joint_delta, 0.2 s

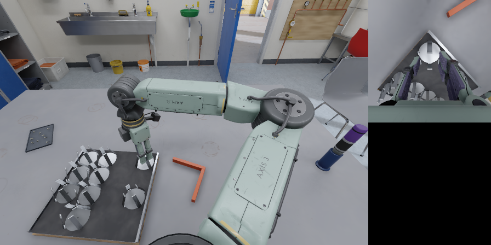R joints 45 104 -81 123 -72 89 131, 598 129 90, -1 1 -100, -79 -61 0, 43. Torso joints 574. Base. Camera 239 -4 551, 74 -3 -67, -4 -100 0

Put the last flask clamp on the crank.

R500499498500499499499494 B500500500
